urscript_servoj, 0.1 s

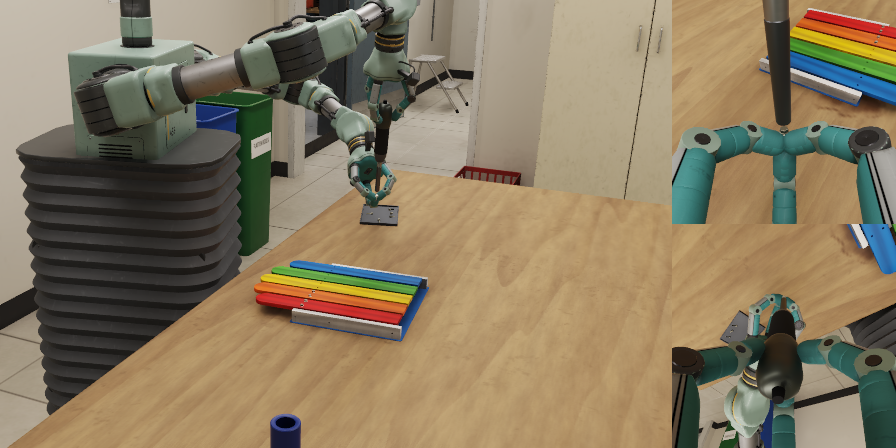R joints 107 5 -84 65 -107 115 16, 535 58 1086, -6 22 -97, -99 -17 2, 28, tips 0 -25 144, 18 10 143, -18 10 143. L joints 74 54 -92 106 -76 27 -111, 528 100 882, 30 -81 -50, -76 -52 38, 0, tips 0 8 133, 6 -4 133, -7 -4 133. Torso joints 313. Base. Camera 621 -1565 1421, -10 94 -34, 99 12 2
servoj([1.8664, 0.0887, -1.4676, 1.1293, -1.8650, 1.9997, 0.2736]) # right
rq_move(204) # right
set_thumb([0.000, -0.025, 0.144]) # right
set_index([0.018, 0.010, 0.143]) # right
set_middle([-0.018, 0.010, 0.143]) # right
servoj([1.2862, 0.9374, -1.6103, 1.8581, -1.3204, 0.4631, -1.9405]) # left
rq_move(255) # left
set_thumb([0.000, 0.008, 0.133]) # left
set_index([0.006, -0.004, 0.133]) # left
set_middle([-0.007, -0.004, 0.133]) # left
set_torso([0.313])
set_base([0.000, 0.000, 0.0000])

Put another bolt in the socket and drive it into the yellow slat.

servoj([1.8677, 0.0891, -1.4669, 1.1287, -1.8644, 2.0003, 0.2729]) # right
rq_move(231) # right
set_thumb([-0.001, -0.009, 0.137]) # right
set_index([0.007, 0.003, 0.138]) # right
set_middle([0.000, -0.004, 0.131]) # right
servoj([1.3021, 0.9399, -1.6053, 1.8676, -1.3223, 0.4753, -1.9365]) # left
rq_move(254) # left
set_thumb([0.000, 0.004, 0.131]) # left
set_index([-0.001, 0.002, 0.127]) # left
set_middle([-0.001, -0.001, 0.129]) # left
